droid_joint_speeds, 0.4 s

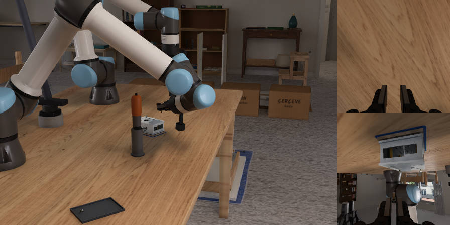R joints 10 36 89 68 40 26, 493 -23 112, -67 66 -34, -71 -71 2, 6. L joints 4 -7 124 116 90 64, 446 259 171, 1 1 -100, 87 -50 0, 18. Camera 911 -1527 524, -25 93 -27, 97 26 0

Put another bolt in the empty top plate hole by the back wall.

[0.11, 0.08, 0.07, 0.05, -0.14, -0.07, 0.96, 0.00, 0.00, 0.00, 0.00, 0.00, 0.00, 0.79]
